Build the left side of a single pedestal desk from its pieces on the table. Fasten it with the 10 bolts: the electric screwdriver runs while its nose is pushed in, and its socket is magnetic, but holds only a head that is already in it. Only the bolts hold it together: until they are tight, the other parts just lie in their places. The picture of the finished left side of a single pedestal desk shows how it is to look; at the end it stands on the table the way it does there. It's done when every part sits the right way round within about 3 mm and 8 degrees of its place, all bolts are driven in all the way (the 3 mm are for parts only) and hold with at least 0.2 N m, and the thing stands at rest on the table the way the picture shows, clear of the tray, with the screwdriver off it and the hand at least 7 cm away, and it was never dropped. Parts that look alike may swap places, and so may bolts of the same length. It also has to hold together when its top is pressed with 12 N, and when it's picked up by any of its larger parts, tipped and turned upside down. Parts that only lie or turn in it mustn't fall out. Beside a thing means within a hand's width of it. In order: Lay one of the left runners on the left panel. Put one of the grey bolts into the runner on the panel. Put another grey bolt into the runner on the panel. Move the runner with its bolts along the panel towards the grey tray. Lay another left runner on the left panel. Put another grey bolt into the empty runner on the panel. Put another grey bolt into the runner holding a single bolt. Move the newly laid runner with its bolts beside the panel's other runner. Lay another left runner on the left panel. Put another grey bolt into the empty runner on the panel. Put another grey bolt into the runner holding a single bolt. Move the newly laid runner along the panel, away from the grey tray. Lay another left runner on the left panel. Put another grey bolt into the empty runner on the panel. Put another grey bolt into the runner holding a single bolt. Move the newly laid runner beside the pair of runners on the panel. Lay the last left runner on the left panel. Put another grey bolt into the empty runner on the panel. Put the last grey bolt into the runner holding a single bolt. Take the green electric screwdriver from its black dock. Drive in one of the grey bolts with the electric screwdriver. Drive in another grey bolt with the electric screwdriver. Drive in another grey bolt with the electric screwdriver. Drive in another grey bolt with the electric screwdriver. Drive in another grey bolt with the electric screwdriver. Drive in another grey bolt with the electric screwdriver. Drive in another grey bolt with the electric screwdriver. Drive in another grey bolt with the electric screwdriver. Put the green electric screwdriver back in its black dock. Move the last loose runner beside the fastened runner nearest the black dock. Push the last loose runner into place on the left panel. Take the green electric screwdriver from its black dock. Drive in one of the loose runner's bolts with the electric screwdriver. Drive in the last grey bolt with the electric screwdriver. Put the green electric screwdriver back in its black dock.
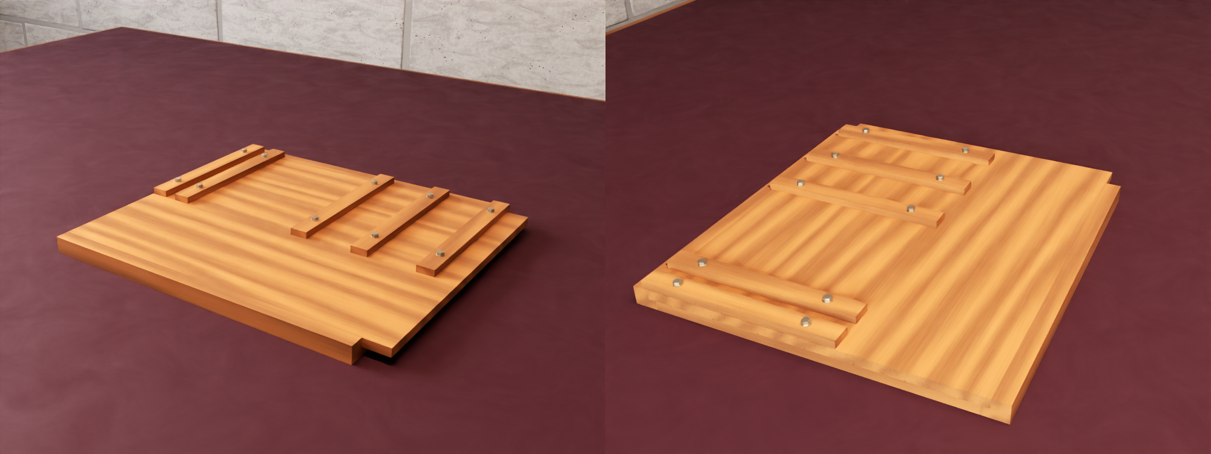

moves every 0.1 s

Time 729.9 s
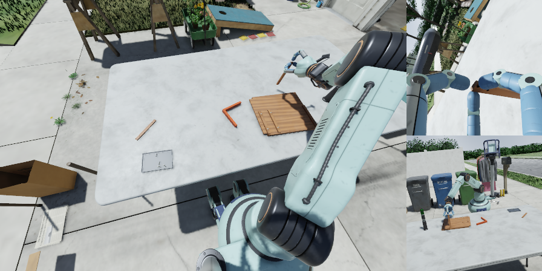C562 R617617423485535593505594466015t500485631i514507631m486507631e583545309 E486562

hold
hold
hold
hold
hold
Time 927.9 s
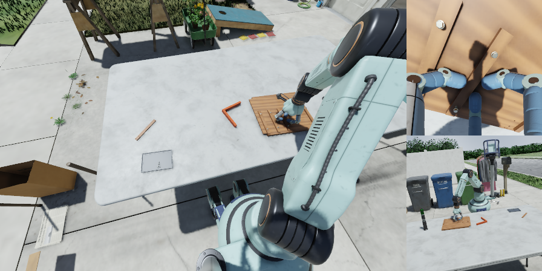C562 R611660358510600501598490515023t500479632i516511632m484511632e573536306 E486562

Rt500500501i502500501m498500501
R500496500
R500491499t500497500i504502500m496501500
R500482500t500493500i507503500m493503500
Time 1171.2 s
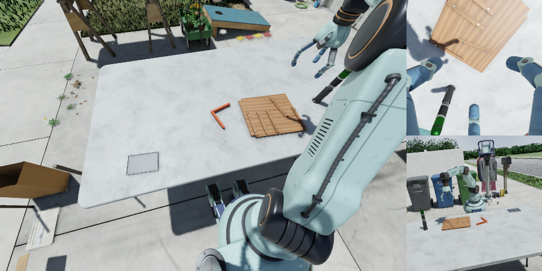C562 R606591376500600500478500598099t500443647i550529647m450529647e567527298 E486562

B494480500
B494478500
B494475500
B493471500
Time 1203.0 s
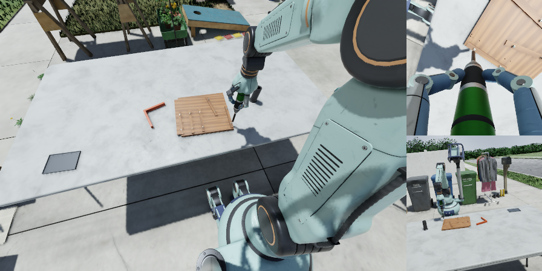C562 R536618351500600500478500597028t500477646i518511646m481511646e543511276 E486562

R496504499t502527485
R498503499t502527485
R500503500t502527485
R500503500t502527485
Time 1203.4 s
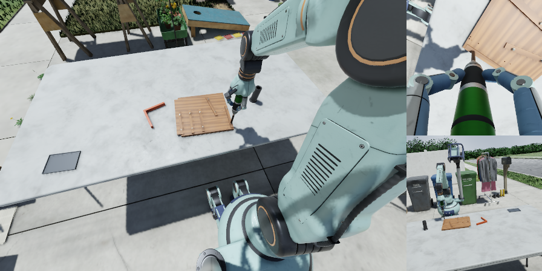C562 R535620351500600500478500597028t500477646i518511646m481511646e542512277 E486562

R500504499t502527485m532482477
R500503500t502527485
R500504500t502527485
R500505500t502527485
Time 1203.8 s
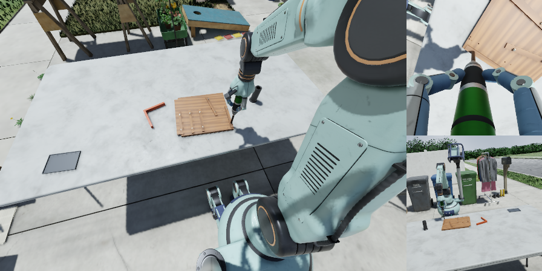C562 R535621351500600500478500597028t500477645i518511646m481511646e542512278 E486562

R500506500t502527485
Rt502527485
R501505500t502527485i466480473
R501506500t502527485
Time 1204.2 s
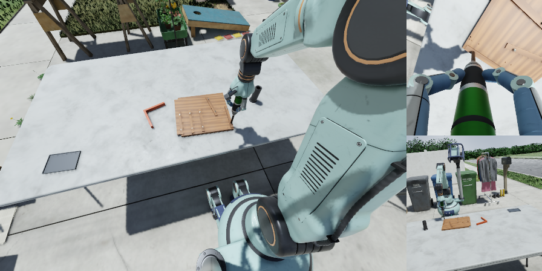C562 R535622351500600500477500597028t500477645i518511646m481511646e542512278 E486562

R500507500t502527485i466481474
R500508500t502527485i467481475
R500508500t502527485i466481475
R500509500i467481475m534481475
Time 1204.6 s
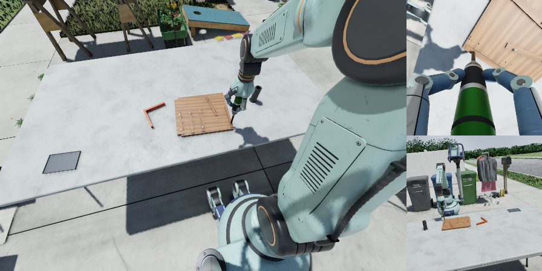C562 R535622351500600500478500597027t500477645i518510646m481511646e542512279 E486562

hold
R500510500
R500511500m533480475
hold
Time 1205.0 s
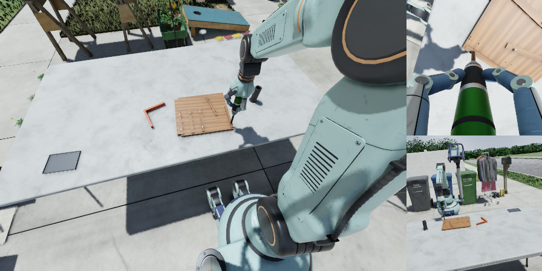C562 R535622351500600500477500597027t500477645i518510646m482511646e542512279 E486562

R500512500
hold
R500513500
R500514500
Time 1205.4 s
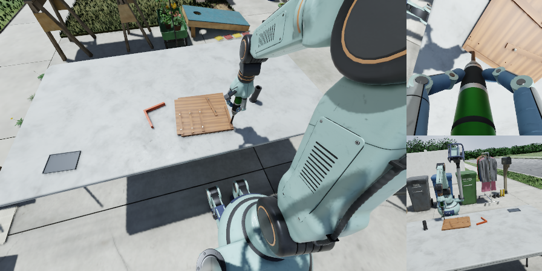C562 R535623351500600500477500597027t500477645i518510646m482511646e542512279 E486562

hold
R500515499
hold
R500516500
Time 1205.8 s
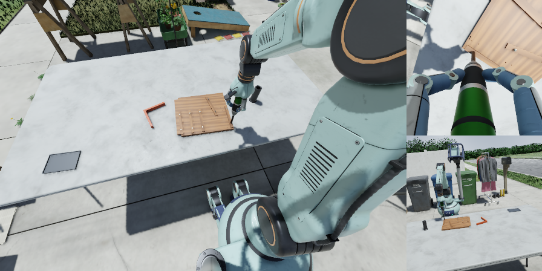C562 R535623351500600500477500597027t500477645i518510646m482511646e542512279 E486562

R500516500
R500517500
hold
hold
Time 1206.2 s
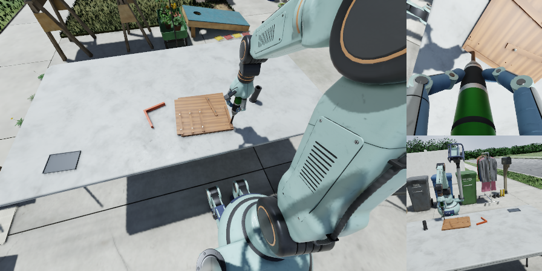C562 R535623351500600500477500597027t500477645i518510646m482511646e542513280 E486562

R500517499
hold
hold
hold
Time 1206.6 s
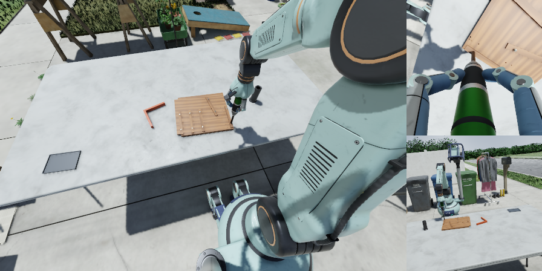C562 R535623351500600500477500597027t500477645i518510646m482511646e542512279 E486562

hold
hold
hold
hold
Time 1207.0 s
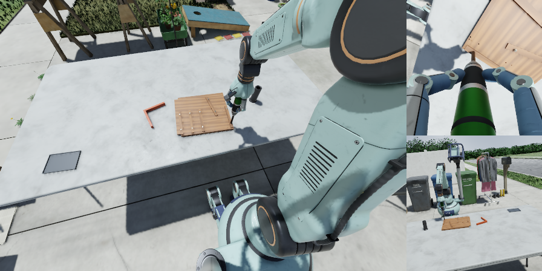C562 R535623351500600500477500597027t500477645i518510646m482511646e542513279 E486562

R500516500
hold
Rm528476476
hold
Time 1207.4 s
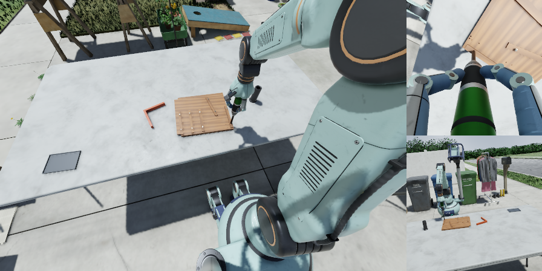C562 R535623351500600501477499597027t500477645i521506646m486514645e542513279 E486562

hold
hold
hold
hold
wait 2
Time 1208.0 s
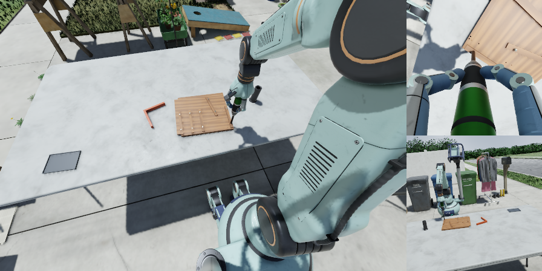C562 R535623351500600501477499597027t500477645i521506646m486514645e542513279 E486562

R499517500t500524487i468486478m527480479
Rt500511495i484493492m513490492
Rt500499500i500500501m500500501
Rt500498500i502501500m498501500
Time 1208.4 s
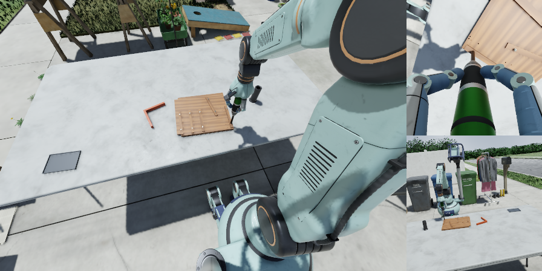C562 R535623351500600501477499597031t500475646i522506646m484515646e542513280 E486562

Rt500496500i504502500m497502500
Rt500494500i507506500m492503500
Rt500493500i506508500m490502500
Rt500498501i503507501m492500501
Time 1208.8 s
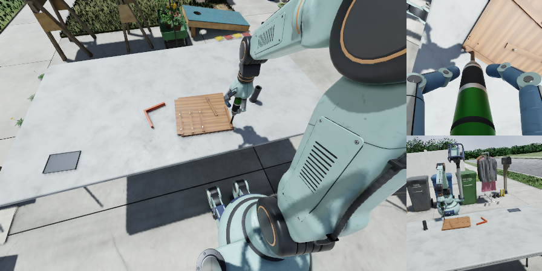C562 R535623351500600501477499597046t500468646i528513646m475517646e542513280 E486562

Ri500504501
hold
Rm500499500
hold
R500517499
hold
Rt500502500i497499499m502499500
Rt500505500i494497500m504497500
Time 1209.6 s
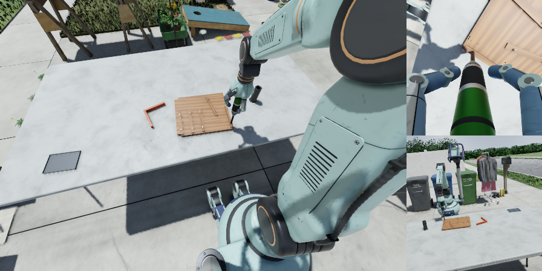C562 R535623351500600501477499597044t500470647i526515647m474515647e542513279 E486562

Rm504497500
Rt500505500i495497500m504497500
Rt500505500i495497500m505498500
Rt500499500i495497500m505498500
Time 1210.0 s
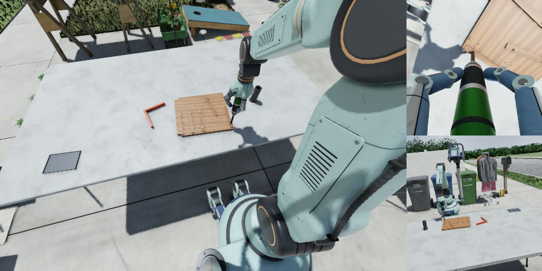C562 R535623351500600501477499597032t500475647i520511647m479512647e542513279 E486562

Rt500499500i495497500m505498500
Rt500504499i496498498m503498499
Rt500517494i482490490m517490491
Rt500527487i470483479m529483480
Rt500531483i465480473m534480474
hold
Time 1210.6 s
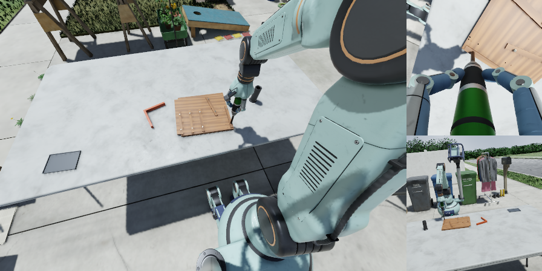C562 R535623351500600501477499597028t500476647i518510646m481511646e542513280 E486562

hold
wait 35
R500515500
R500512500
R499507501
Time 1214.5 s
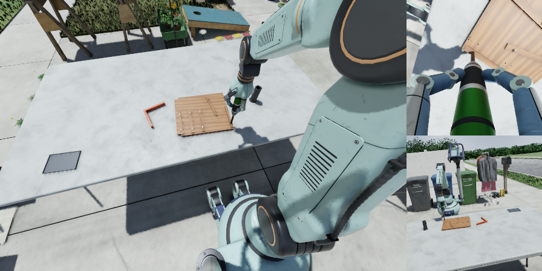C562 R535623351499600500477500597028t500476646i517510646m481511646e542513279 E486562

R497502502499500498500
R493499503498500496500
R488500504497500492500
R484501505496500489500
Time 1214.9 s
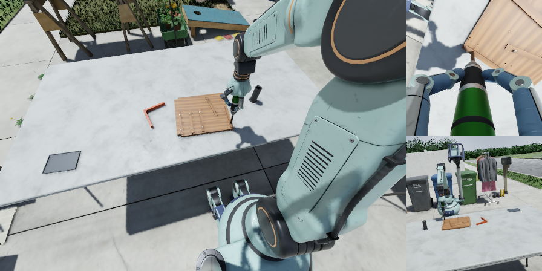C562 R532622352506600497477504597028t500476646i517510647m481511646e540514281 E486562

R482502506496500487500
R482504506496500486500m534481474
R482504505496500487500
R483505505497500488500
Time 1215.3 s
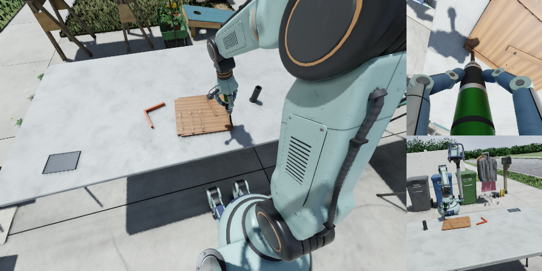C562 R525624354526596491479515597028t500476646i517511646m481511646e534519289 E486562

R484504505497500488500
R487501504498500491500
R493496502499500495500
R493491497500500501500
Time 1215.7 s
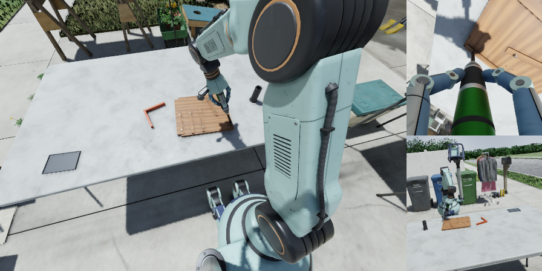C562 R520624355539591488482520596028t500477646i517511646m481511646e528524294 E486562

R484488492503500508500
R473486486505500515500
R463485480506500520500
R461485479506500521500
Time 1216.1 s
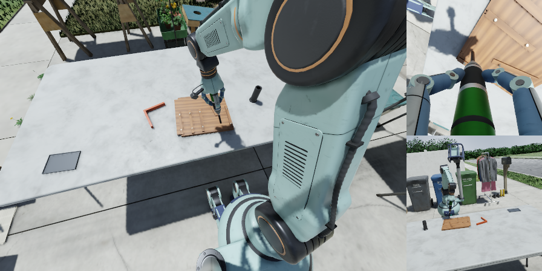C562 R509619350520598494479510597027t500477646i517511646m481511646e531517285 E486562

R465486481506500519500
R476490487504500514500i467479473
R489495494
hold
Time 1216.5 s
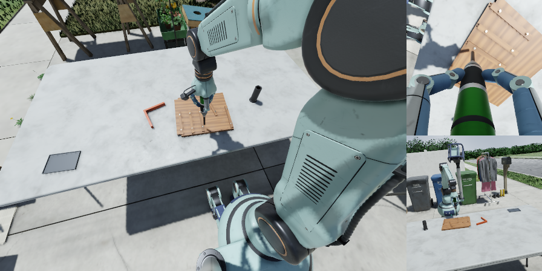C562 R497615344500600500478500597027t500476646i517510646m481511646e534512276 E486562

R500499500500500501500
hold
hold
hold
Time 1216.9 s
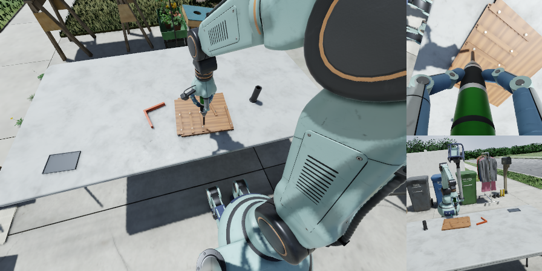C562 R497615344499600500478499597027t500476646i517510646m481511646e534512276 E486562

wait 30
R499500500
R498504500
R497507500
R497508500i467480474
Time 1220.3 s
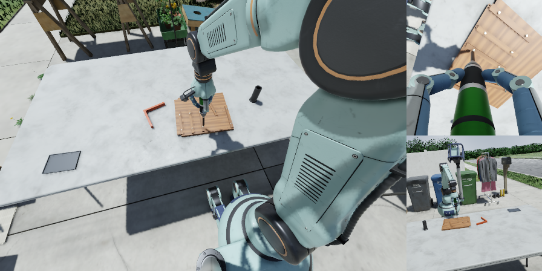C562 R496617344499600500478500597027t500476646i517510646m481511646e534513277 E486562

R497508500
R498505500
R500503500
R500503500
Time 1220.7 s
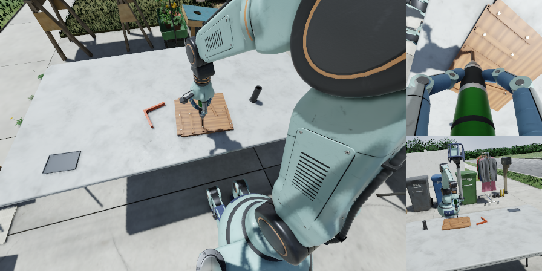C562 R496620344499600500478500597027t500477646i517510646m481511646e533514278 E486562

R500503500
R500504500
R500505500
R501505500
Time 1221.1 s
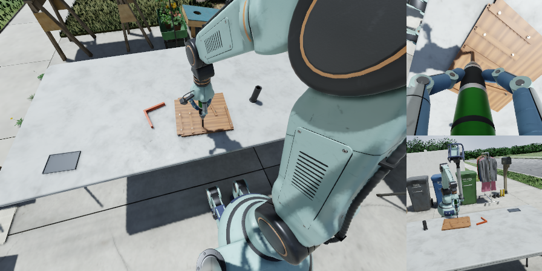C562 R496621345499600500478500597027t500476646i517510646m481511646e532514279 E486562

R501505500
R500506500
R500506500
hold
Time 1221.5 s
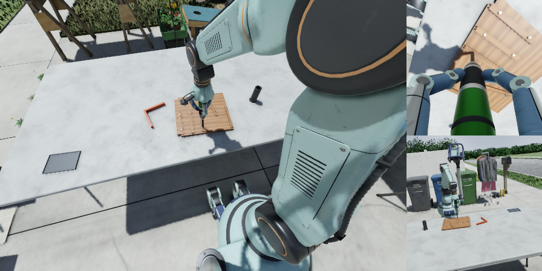C562 R496622345499600500478500597027t500476646i517510646m481511646e532514280 E486562

R500506500
R500507500
R500507500
R500508500
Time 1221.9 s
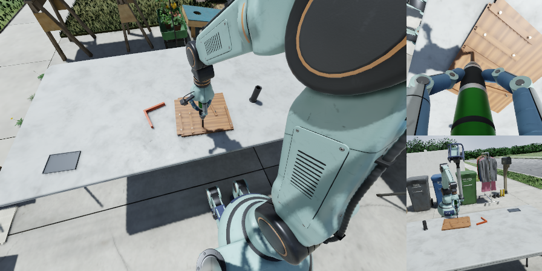C562 R496622345499600500478500597027t500476646i517510646m481511646e532514280 E486562

R500509500
Ri467480473
R500510500
hold
